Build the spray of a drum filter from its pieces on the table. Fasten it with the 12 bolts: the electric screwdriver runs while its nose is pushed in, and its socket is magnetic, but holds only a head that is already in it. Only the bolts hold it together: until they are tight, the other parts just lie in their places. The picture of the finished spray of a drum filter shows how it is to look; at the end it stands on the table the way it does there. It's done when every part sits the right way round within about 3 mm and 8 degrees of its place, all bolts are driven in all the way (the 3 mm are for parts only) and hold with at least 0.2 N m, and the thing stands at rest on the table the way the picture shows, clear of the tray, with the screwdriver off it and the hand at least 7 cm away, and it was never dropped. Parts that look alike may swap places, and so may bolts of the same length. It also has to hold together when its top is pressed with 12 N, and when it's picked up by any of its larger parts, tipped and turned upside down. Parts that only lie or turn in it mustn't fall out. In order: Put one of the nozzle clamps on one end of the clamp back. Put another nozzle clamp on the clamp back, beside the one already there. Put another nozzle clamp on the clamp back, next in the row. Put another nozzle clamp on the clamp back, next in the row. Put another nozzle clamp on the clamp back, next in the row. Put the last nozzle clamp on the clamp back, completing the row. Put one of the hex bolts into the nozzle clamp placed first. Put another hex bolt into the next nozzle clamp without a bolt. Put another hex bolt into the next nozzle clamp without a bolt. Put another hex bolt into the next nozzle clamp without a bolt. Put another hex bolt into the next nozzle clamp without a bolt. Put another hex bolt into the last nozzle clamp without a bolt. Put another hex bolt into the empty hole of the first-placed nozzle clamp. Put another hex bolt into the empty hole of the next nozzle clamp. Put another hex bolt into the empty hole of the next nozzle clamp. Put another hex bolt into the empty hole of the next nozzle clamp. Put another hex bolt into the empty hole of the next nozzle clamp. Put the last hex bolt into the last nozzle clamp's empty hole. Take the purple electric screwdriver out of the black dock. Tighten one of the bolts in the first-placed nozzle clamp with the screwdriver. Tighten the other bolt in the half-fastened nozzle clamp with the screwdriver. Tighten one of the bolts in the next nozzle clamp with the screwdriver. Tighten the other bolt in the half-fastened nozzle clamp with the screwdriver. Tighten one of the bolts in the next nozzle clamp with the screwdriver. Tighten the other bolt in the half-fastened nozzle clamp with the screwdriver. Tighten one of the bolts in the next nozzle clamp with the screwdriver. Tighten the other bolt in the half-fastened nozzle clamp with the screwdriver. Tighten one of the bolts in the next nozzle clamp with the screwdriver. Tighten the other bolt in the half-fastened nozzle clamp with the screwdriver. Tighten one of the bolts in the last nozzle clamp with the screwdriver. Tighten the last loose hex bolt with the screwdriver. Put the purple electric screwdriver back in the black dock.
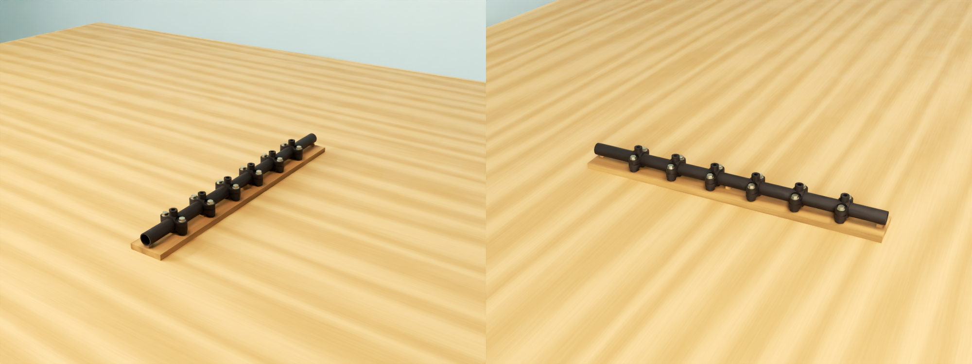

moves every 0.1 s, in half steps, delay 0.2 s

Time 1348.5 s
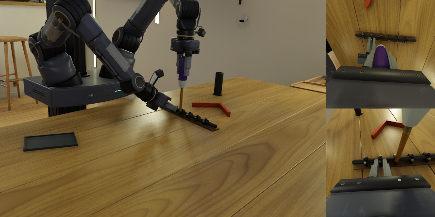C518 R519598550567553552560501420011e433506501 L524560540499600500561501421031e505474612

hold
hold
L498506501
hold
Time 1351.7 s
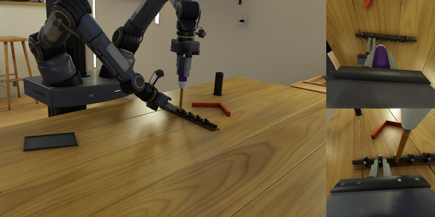C518 R519598550567553552560501420011e433506501 L524561540499600500561501421031e505475611

hold
hold
hold
hold
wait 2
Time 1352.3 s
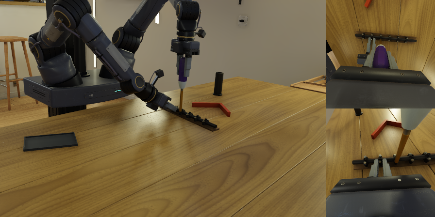C518 R519598550567553552560501420011e433506501 L524561540499600500561501421031e505475611

hold
hold
hold
hold
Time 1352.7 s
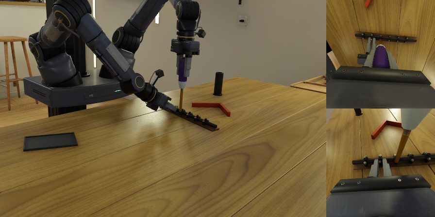C518 R519598550567553552560501420011e433506501 L524561540499600500561501421031e505475611

hold
hold
hold
hold
hold
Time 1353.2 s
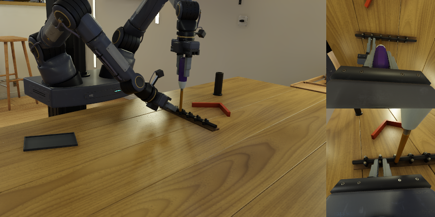C518 R519598550567553552560501420011e433506501 L524561540499600500561501421031e505475611

hold
hold
hold
hold
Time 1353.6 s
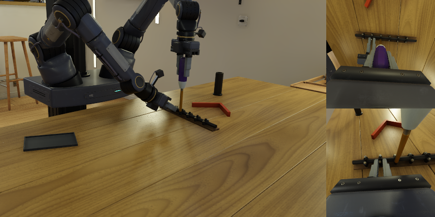C518 R519598550567553552560501420011e433506501 L524561540499600500561501421031e505475611

hold
hold
hold
hold
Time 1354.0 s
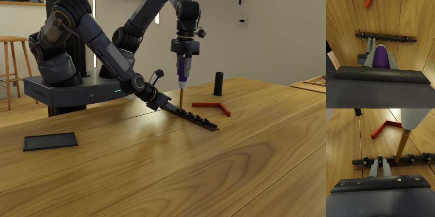C518 R519598550567553552560501420011e433506501 L524561540499600500561501421031e505475611

hold
hold
hold
hold
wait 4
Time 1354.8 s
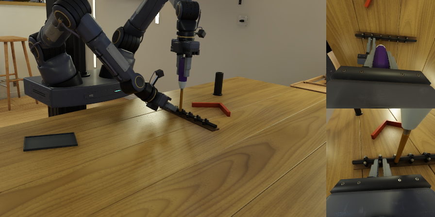C518 R519598550567553552560501420011e433506501 L524561540499600500561501421031e505475611

hold
hold
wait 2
L498504501
L497500502
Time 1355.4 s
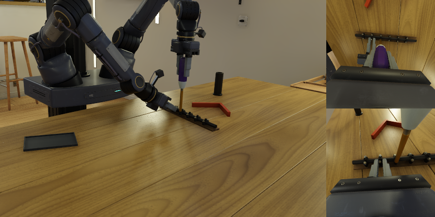C518 R519598550567553552560501420011e433506501 L524561540499600500561501421031e505475611

L498494504
L500490503
L500484503
L498476501
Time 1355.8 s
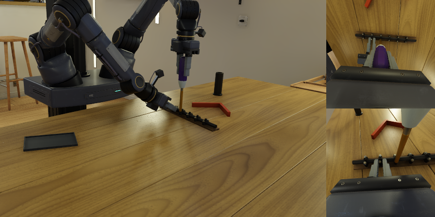C518 R519598550567553552560501420011e433506501 L524560541499600500561500421031e505474612

L493474511
L487478525
L482482539
L481486548
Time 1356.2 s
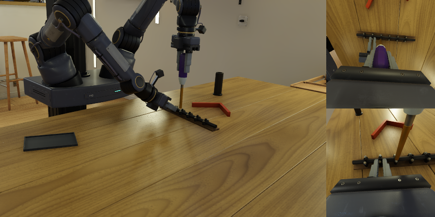C518 R519598550567553552560501420011e433506501 L523556542499600500561501421031e503472615

L484496538
L490504520
L495506507
hold
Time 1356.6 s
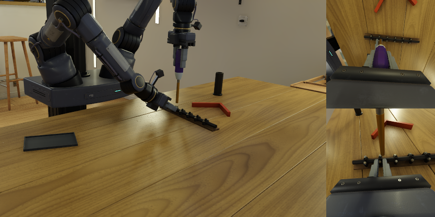C518 R519598550567553552560501420011e433506501 L519555550499600500561500421031e501469622

hold
hold
hold
hold
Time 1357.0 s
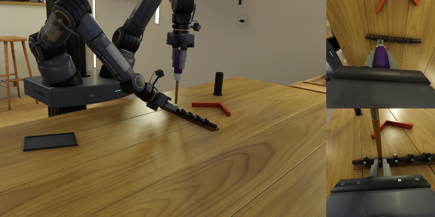C518 R519598550567553552560501420011e433506501 L519556551499600500561501421031e501469622

hold
hold
hold
hold
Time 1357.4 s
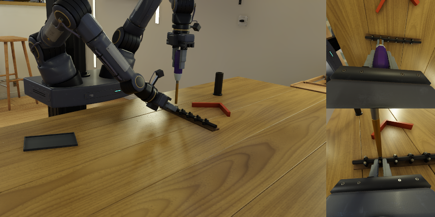C518 R519598550567553552560501420011e433506501 L519556551499600500561501421031e501469622

hold
hold
hold
hold
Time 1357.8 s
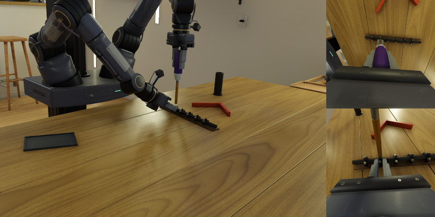C518 R519598550567553552560501420011e433506501 L519556551499600500561501421031e501469622

hold
hold
hold
hold
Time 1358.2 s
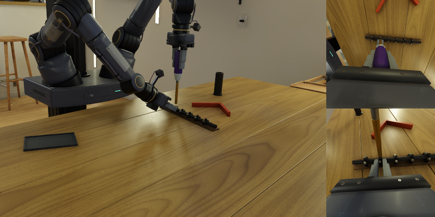C518 R519598550567553552560501420011e433506501 L519556551499600500561501421031e501469622

hold
hold
hold
hold
hold
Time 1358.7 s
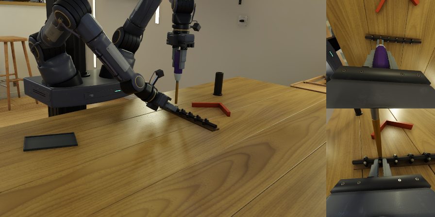C518 R519598550567553552560501420011e433506501 L519556551499600500561501421031e501469622

hold
hold
hold
hold
hold
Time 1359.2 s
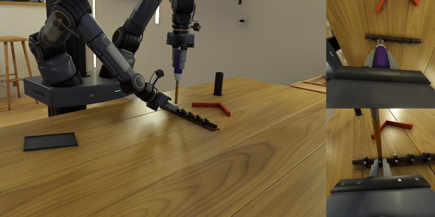C518 R519598550567553552560501420011e433506501 L519556551499600500561501421031e501469622

hold
hold
hold
hold
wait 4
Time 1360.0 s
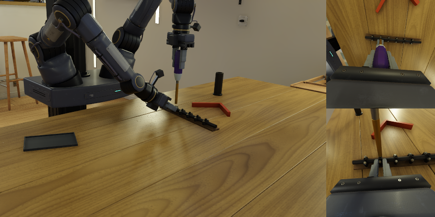C518 R519598550567553552560501420011e433506501 L519556551499600500561501421031e501469622

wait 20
L501496502
L504498505
L506500508
L507502509
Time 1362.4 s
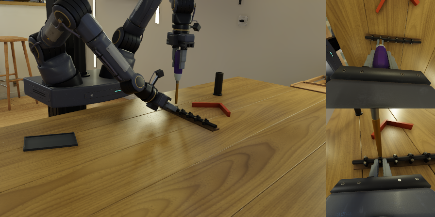C518 R519598550567553552560501420011e433506501 L520555551499600500561501421031e501469622

L505506509
L502506506
L500504503
L498500501
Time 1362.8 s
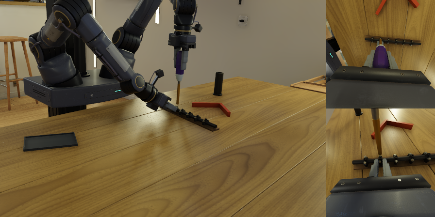C518 R519598550567553552560501420011e433506501 L521557552499600500561501421031e502469623

hold
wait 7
L498500501
L498504501
L498506501
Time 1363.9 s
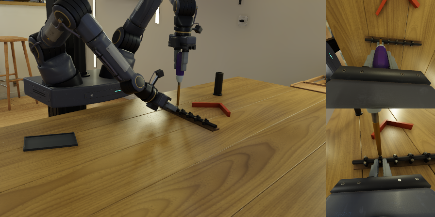C518 R519598550567553552560501420011e433506501 L521558552499600500561501421031e502469622

L498506501
L498510501
hold
L500504503
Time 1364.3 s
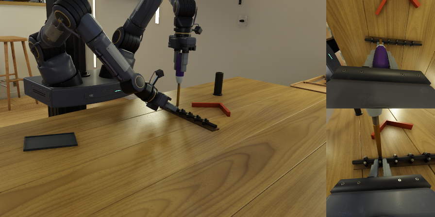C518 R519598550567553552560501420011e433506501 L521559552499600500561501421031e502470622

hold
L498506501
hold
hold
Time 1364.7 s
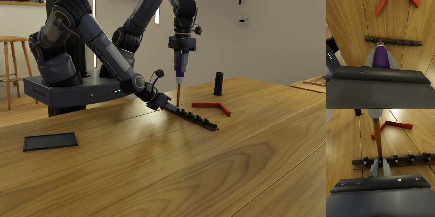C518 R519598550567553552560501420011e433506501 L521559552499600500561500421031e502470622

hold
L500504503
hold
L498506501
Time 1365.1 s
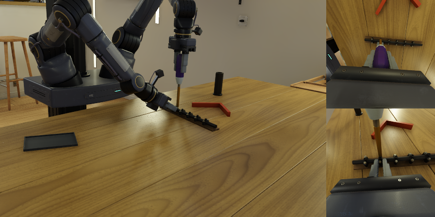C518 R519598550567553552560501420011e433506501 L521559552499600500561501421031e502470622

hold
hold
hold
L500506503
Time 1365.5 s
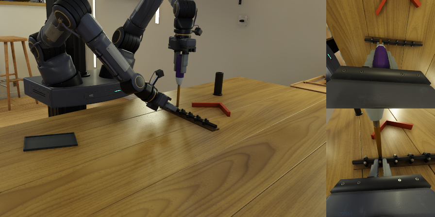C518 R519598550567553552560501420011e433506501 L521560552499600500561501421031e502470621

hold
hold
hold
hold
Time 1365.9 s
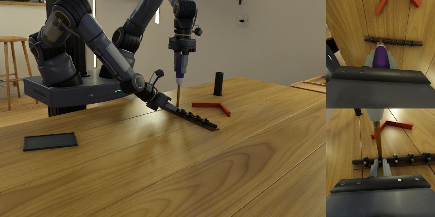C518 R519598550567553552560501420011e433506501 L521560552499600500561501421031e503470621

L498506501
hold
hold
hold
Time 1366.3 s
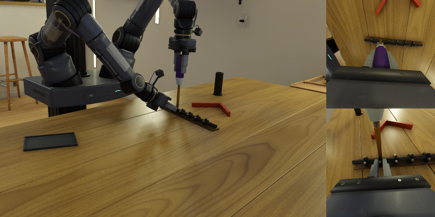C518 R519598550567553552560501420011e433506501 L521560552499600500561501421031e503470621

hold
L500506503
hold
hold
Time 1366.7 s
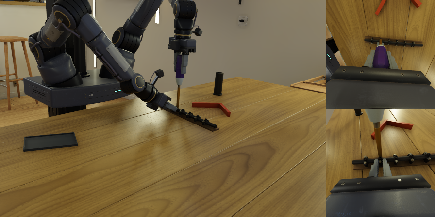C518 R519598550567553552560501420011e433506501 L521560552499600500561501421031e503470621

hold
hold
L498506501
hold
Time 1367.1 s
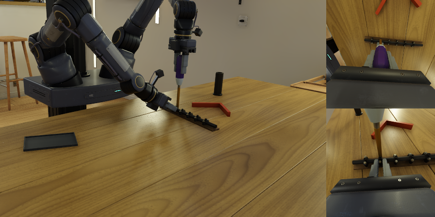C518 R519598550567553552560501420011e433506501 L521560552499600500561501421031e503470621

hold
hold
hold
L500506503
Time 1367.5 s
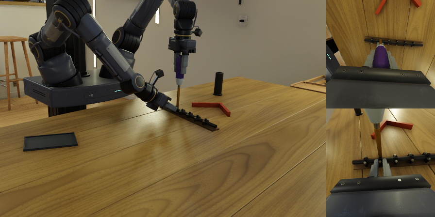C518 R519598550567553552560501420011e433506501 L521561552499600500561501421031e503470621

hold
hold
L498506501
hold
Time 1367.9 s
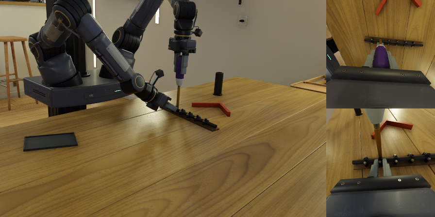C518 R519598550567553552560501420011e433506501 L521561552498600500562501421032e503470621

hold
hold
hold
hold
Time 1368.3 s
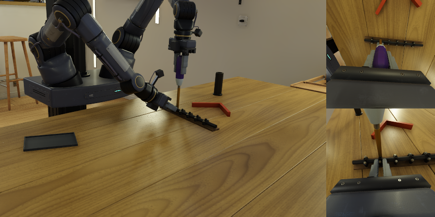C518 R519598550567553552560501420011e433506501 L521561552499600500561501421032e503470621

hold
hold
hold
hold
hold
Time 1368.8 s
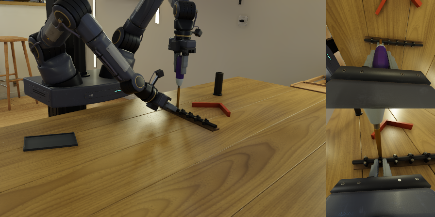C518 R519598550567553552560501420011e433506501 L521561552499600500561501421032e503470621

hold
hold
hold
hold
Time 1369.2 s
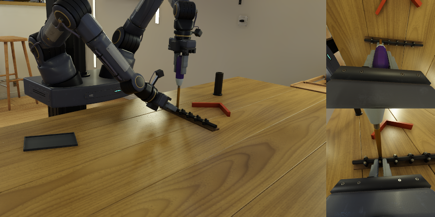C518 R519598550567553552560501420011e433506501 L521561552499600500561501421032e503470621

hold
hold
hold
hold
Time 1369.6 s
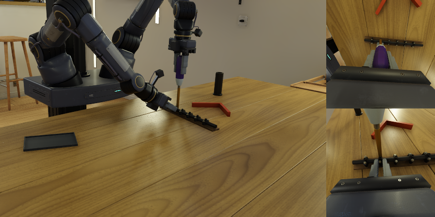C518 R519598550567553552560501420011e433506501 L521561552499600500561501421032e503470621

hold
hold
hold
hold
hold
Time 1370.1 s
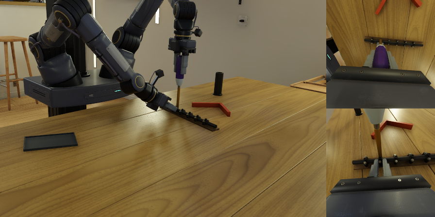C518 R519598550567553552560501420011e433506501 L521561552499600500561501421032e503470621

hold
hold
hold
hold
